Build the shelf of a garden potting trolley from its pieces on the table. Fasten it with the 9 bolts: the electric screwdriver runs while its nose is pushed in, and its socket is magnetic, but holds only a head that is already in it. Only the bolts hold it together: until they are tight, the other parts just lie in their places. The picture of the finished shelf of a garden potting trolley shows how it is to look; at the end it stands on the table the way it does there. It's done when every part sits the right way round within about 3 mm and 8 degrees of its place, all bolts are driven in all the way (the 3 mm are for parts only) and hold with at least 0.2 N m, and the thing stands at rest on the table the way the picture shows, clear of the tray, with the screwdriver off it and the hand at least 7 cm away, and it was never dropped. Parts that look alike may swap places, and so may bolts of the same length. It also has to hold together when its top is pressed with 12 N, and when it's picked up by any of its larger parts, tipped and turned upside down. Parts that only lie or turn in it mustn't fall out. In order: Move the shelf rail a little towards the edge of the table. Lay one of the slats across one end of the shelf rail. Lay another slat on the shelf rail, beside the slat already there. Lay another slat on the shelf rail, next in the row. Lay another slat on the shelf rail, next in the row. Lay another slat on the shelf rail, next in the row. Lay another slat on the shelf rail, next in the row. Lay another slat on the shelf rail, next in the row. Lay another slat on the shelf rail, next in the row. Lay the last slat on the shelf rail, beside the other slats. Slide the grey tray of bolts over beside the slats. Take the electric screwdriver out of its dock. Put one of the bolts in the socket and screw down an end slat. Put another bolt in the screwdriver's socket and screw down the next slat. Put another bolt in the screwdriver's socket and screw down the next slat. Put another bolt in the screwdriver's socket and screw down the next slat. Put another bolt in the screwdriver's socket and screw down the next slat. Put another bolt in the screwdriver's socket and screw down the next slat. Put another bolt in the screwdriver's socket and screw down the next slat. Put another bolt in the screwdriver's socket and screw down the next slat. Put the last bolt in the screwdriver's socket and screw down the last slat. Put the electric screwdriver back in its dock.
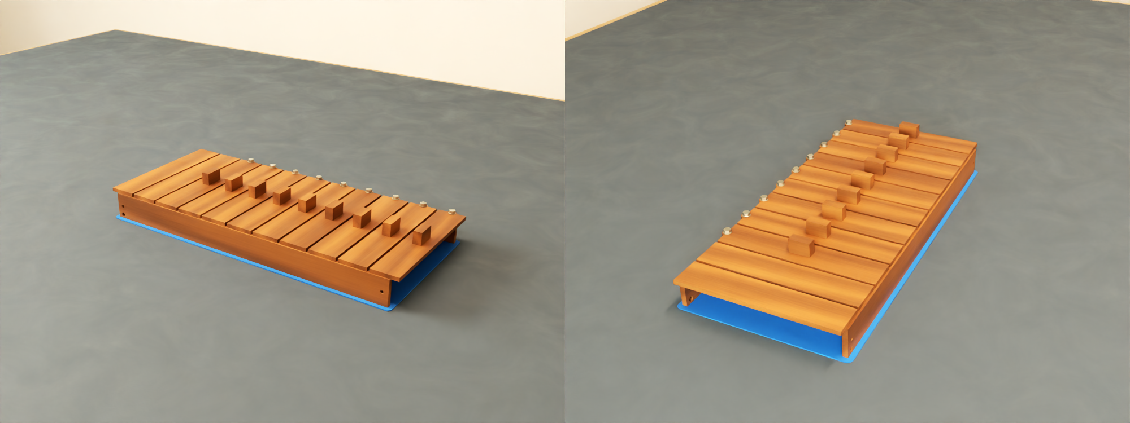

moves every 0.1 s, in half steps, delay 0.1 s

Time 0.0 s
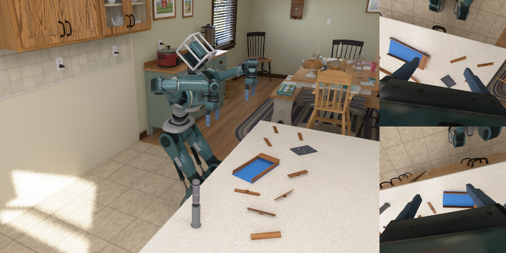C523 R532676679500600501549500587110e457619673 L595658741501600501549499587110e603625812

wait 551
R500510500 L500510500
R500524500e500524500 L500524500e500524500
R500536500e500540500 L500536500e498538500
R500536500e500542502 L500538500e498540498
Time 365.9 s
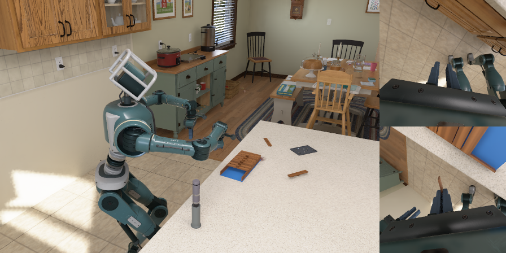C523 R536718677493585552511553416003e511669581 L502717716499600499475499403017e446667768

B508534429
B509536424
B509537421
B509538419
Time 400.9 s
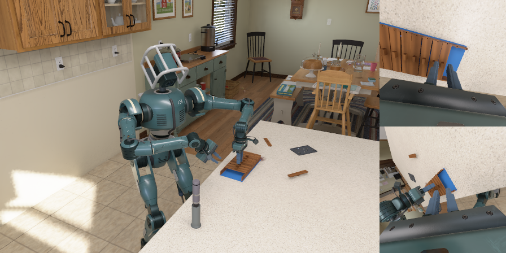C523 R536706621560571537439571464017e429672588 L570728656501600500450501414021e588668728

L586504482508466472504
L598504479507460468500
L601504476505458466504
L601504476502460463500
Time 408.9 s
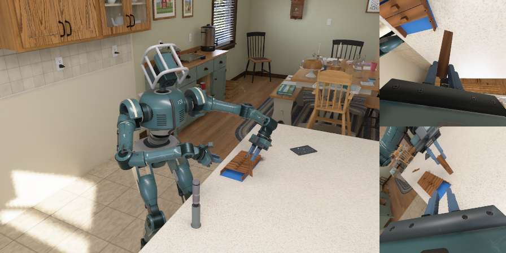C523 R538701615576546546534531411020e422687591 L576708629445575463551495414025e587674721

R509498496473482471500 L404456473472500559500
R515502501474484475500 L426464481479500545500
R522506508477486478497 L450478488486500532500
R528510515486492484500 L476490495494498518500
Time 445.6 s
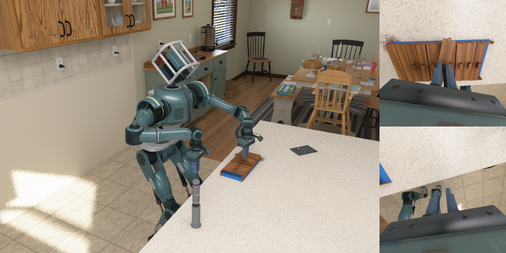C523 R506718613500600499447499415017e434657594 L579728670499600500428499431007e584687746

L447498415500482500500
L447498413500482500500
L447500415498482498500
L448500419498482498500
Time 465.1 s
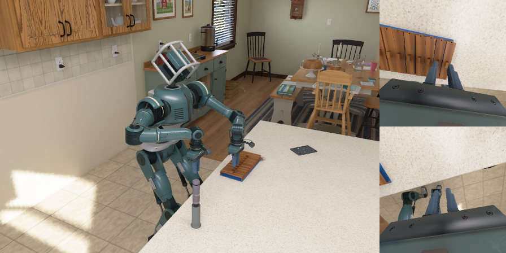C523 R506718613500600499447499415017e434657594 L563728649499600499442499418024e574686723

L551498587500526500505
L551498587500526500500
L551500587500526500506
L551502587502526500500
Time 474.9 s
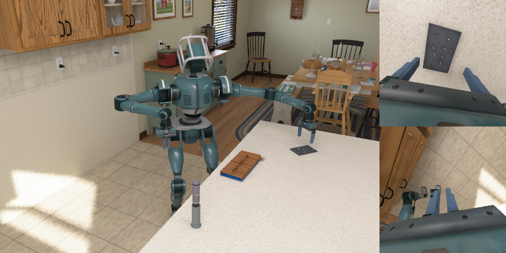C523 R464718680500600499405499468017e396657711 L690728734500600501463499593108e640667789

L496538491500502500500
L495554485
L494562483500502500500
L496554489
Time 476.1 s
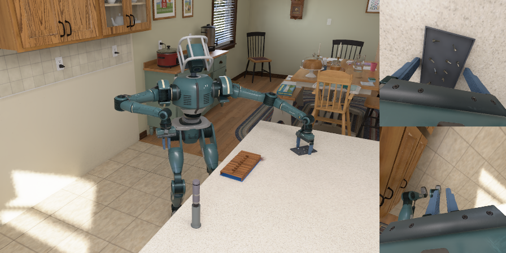C523 R464718680500600499405499468017e396657711 L689747731500600501465499594108e638675782

hold
hold
hold
hold
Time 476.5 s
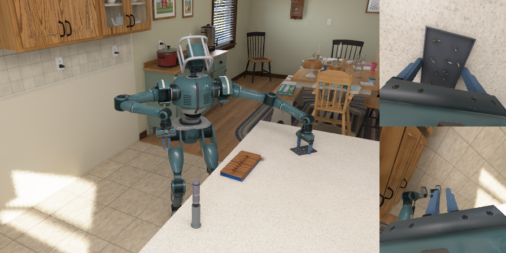C523 R464718680500600499405499468017e396657711 L689747730500600501465499594096e638675782

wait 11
L500498500
L498494500
L492488502500498500500
L478480505500496500500
L460478502500492498500
L442484504500486498500
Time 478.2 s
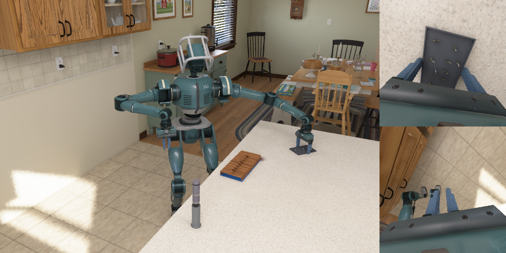C523 R464718680499600499405499468017e396657711 L687746731500600501464498593096e639673785

L429486505498484500500
L426488508498484502500
L426490508500484502500
L428494507500484500500
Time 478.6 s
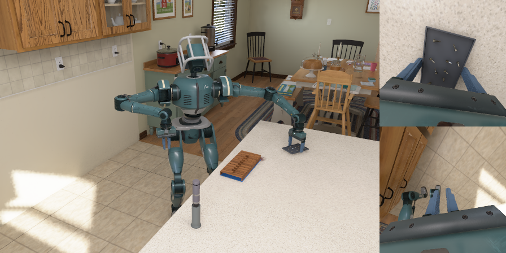C523 R464718680500600499405499468017e396657711 L673745732500600501454499589096e640667795

L430494507500484500500
L430494507500484500500
L430492507500484502500
L430492507498486502500
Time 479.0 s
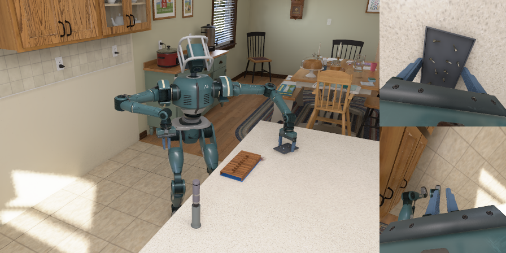C523 R464718680500600499405499468017e396657711 L658745733500600501444499583096e639663800

L430492507500486500500
L430492509500484500500
L430492507500484500500
L430494507500484500500
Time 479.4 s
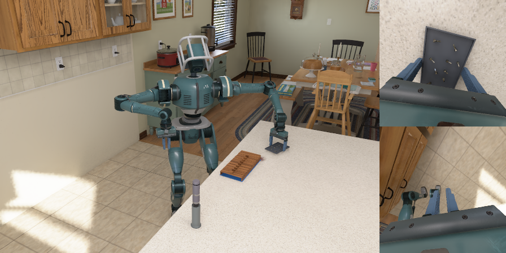C523 R464718680500600499405499468017e396657711 L644744735500600501435499576096e639660803

L427494505500484500500
L427494505500484502500
L427496505500484502500
L430496507500484500500
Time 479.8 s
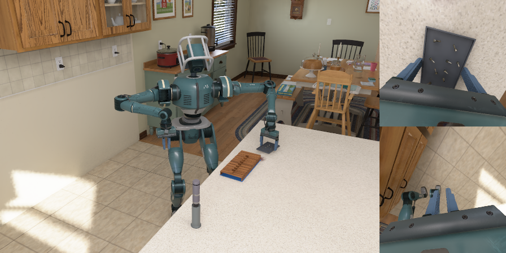C523 R464718680500600499405499468017e396657711 L628744736499600501426499567096e639659803

L428494507500486500500
L428492507500486502500
L428492507500484502500
L428494507500484500500
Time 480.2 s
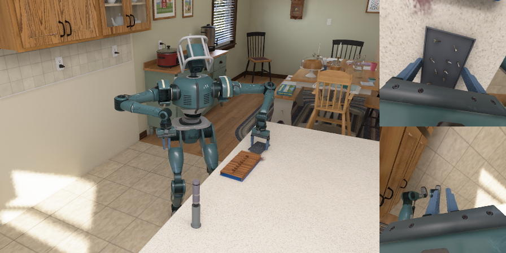C523 R464718680500600499405499468017e396657711 L614744737499600502419498559096e639662801

L432496506500486500500
L442498504498488502500
L460504504498492502500
L480508504500496500500
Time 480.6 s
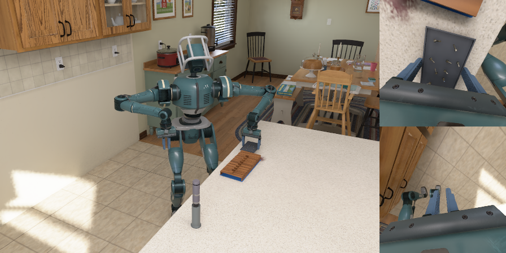C523 R464718680500600499405499468017e396657711 L600744738499600501413498550096e639667797

L494508501
L498504500
L500500500
hold
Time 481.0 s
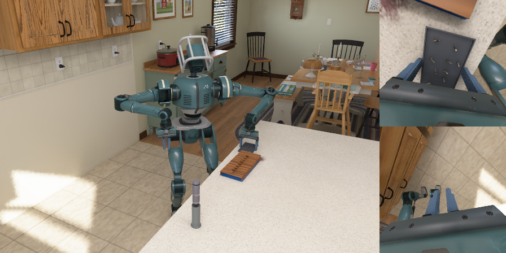C523 R464718680500600499405499468017e396657711 L597747738499600501412498548096e639670796

hold
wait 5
L500502500500500500514
hold
hold
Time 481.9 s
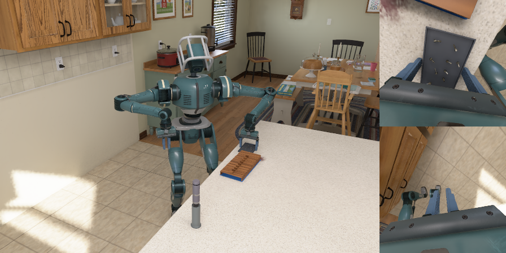C523 R463718680500600499405499468017e396657711 L597747738499600501412499548102e639670796

hold
L500496502
L500488502
L500474500
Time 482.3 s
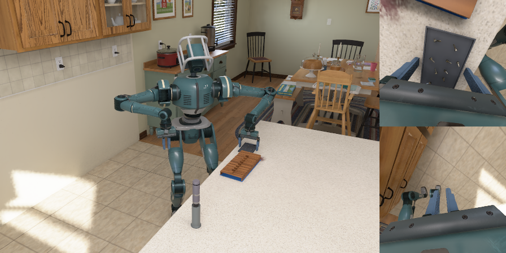C523 R464718680500600499405499468017e396657711 L597747738499600501412499548110e639669796

L498454500
L498438500
L500434502
L500442500
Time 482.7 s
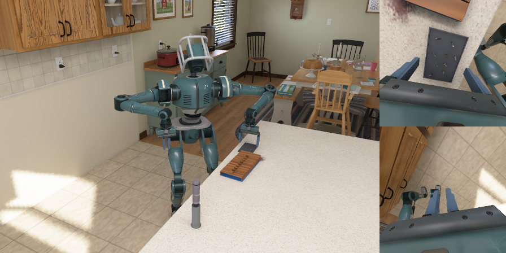C523 R464718680500600499405499468017e396657711 L597736738499600501412499548110e639666798

L500458500
L500476500
L500488500
hold
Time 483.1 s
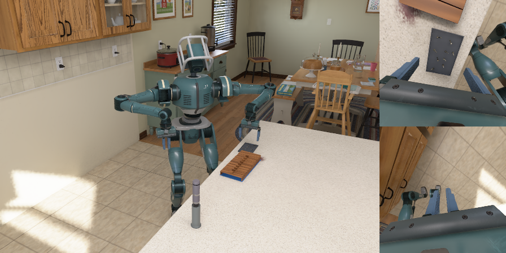C523 R464718680500600499405499468017e396657711 L597729738499600501412499548110e640662799

L500500500
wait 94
B501499501
B502496505
B504492510
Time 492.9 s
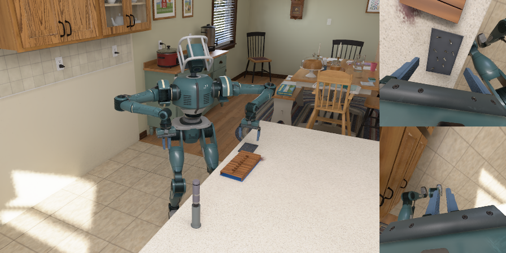C523 R464718680500600499405499468017e396657711 L597728738499600501412498548110e639662799

B507488515
B510484520
B512481525
B514477529
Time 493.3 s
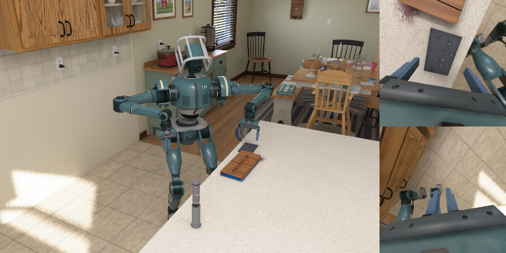C523 R464718675500600499406499465017e395657703 L595728739499600501410498545110e635662801

B517473534
B519471537
B520469541
B521466543
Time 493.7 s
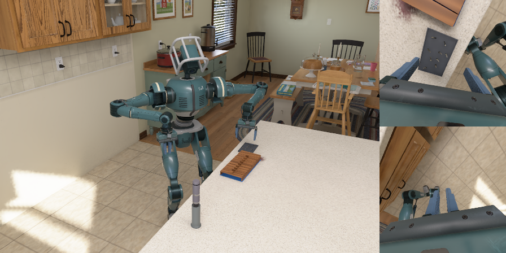C523 R466718662500600499410499456017e395657684 L591728739499600501407498536110e625662805

B523464546
B524463548
B525462550
B525461550
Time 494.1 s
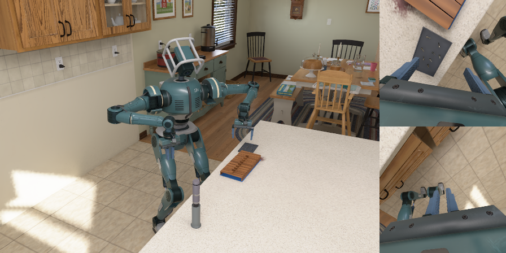C523 R472718646500600499417499444017e398657658 L585728738499600501403499523110e610662808

B525461550
B525462550
B524462549
B523464547
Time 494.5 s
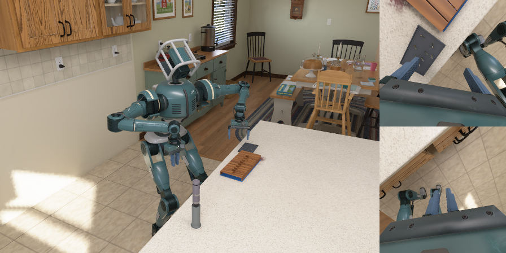C523 R480718629500600499426499433017e405657630 L578728736499600500400499509110e593662809

B522465545
B521467543
B520469540
B518472536
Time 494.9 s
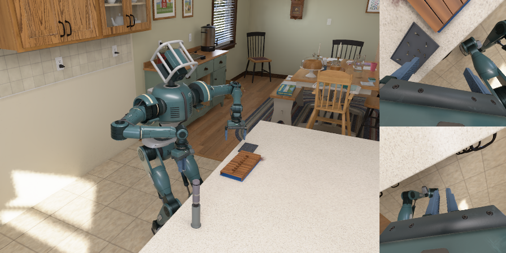C523 R489718614500600499436499424017e415657606 L573728734498600500400498495110e577662808

B516475532
B513478528
B511482523
B509486518
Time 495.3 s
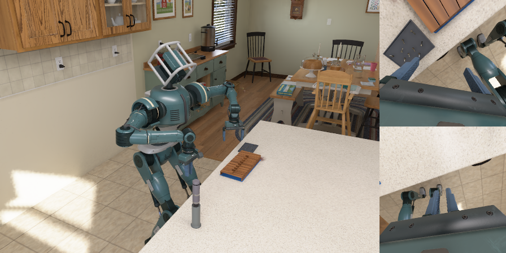C523 R497718605500600499443499418017e425657589 L569728732498600500401498486110e566662806

B506490513
B503494508
hold
hold
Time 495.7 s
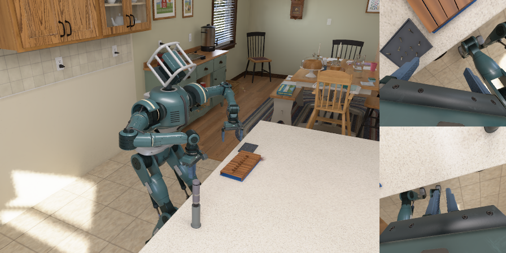C523 R501718601500600499447499415017e429657582 L567728731498600500402498482110e561662805

hold
hold
hold
hold
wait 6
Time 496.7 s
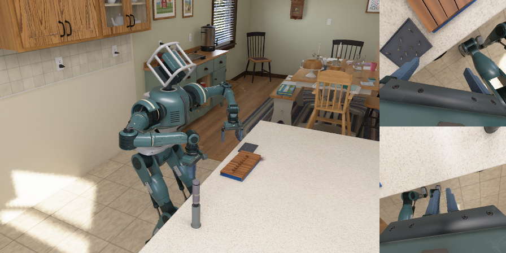C523 R501718601500600499447499415017e429657582 L567728731498600500402498482110e561662805

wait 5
R500500500500500500506
R501492494
R501480484500502500517
R501458467
R498440453500504500518
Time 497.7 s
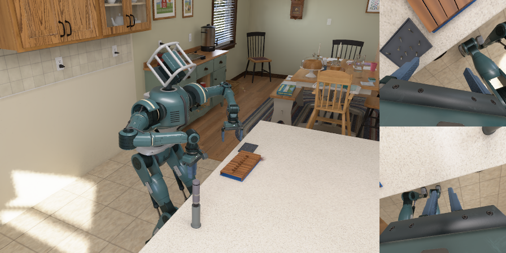C523 R501716599500600499446499416031e429656582 L567728731498600500402498482110e561662805

R498426441500504500500
R498424433500506500513
R501424428500506500500
R501426426500506500500
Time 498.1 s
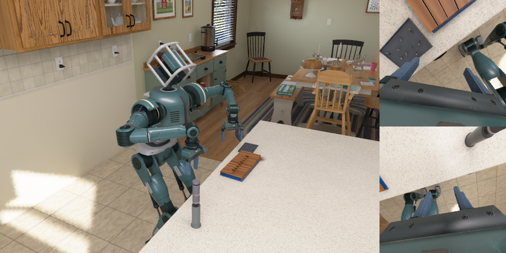C523 R501702588501600499444500417058e427652583 L567728731498600500402498482110e561662805

R499432420500506500500
R501438416500508500500
R501450410500508500500
R502462403498508500504e533478501
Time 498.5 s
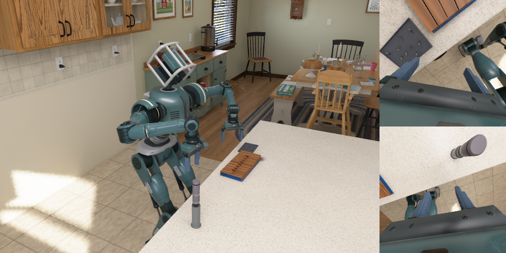C523 R502688571501600500440500420059e429648583 L567728731498600500402498482110e561662805

R501480400498508500500
R501492400498508500500
R501504420
R501508447498504500500
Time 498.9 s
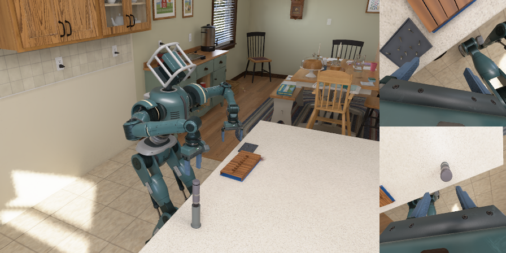C523 R502682551501600500435501424063e437645583 L567728731498600500402498482110e561663805

R502506471
R501502487
R502500498498500500503
R500500500
